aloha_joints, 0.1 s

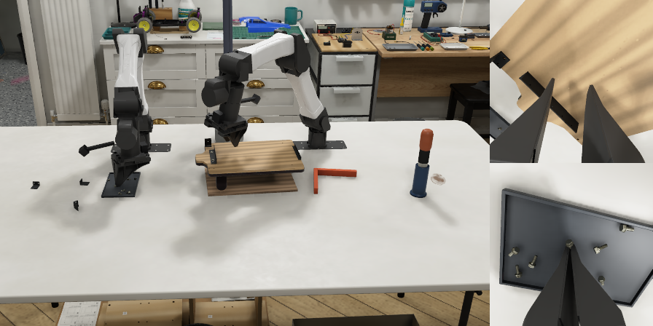R joints 1 2 128 50 92 -114, 338 -338 15, 1 -3 -100, -90 -44 1, 2. L joints 47 30 66 80 79 0, 293 3 126, -9 -19 -98, 72 66 -19, 32. Camera 1876 -40 835, -90 5 -44, 5 100 0
[0.817, 0.516, 1.154, 1.390, 1.375, 0.004, 0.42, 0.025, 0.037, 2.229, 0.868, 1.601, -1.998, 0.02]

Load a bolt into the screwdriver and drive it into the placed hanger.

[0.699, 0.477, 1.188, 1.393, 1.327, 0.108, 0.48, 0.025, 0.037, 2.229, 0.868, 1.602, -1.998, 0.00]
